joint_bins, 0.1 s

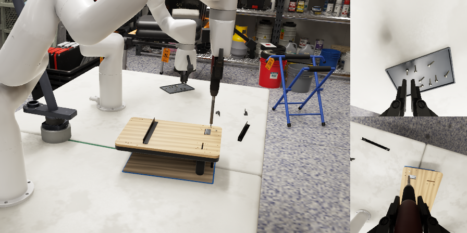R joints 14 34 40 66 -20 87 35, 532 58 302, 0 1 -100, 26 -97 -1, 34. L joints 64 -17 -121 139 -28 35 -97, 294 678 56, -2 2 -100, -88 -47 0, 8. Camera 670 -1010 610, -22 89 -40, 96 26 5

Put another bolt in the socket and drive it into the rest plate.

128 128 128 128 128 128 128 0 129 127 126 128 126 127 130 26
